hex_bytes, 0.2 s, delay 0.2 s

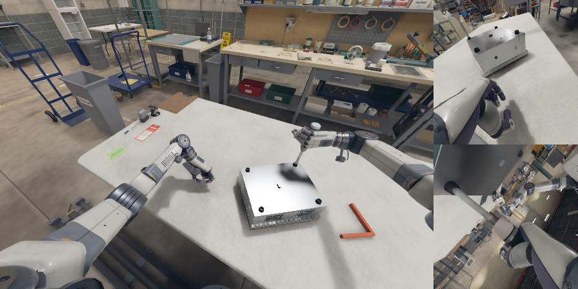R 338 435 529, -51 8 86, -85 11 -51, 0, tips 16 42 123, 17 49 125, 7 41 75, -10 39 73, -22 37 71. L -65 664 420, -3 93 -37, -100 0 7, 11, tips 17 -29 106, 17 -66 108, 6 -43 74, -10 -40 66, -21 -39 59. Base. Camera 1466, 0 69 72, 100 0 0

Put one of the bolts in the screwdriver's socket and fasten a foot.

7F580B80F800800800FFF800800800800800800800800800800800800800800800800800800800800800E25800800800800800800800800800800800800800800800800800800
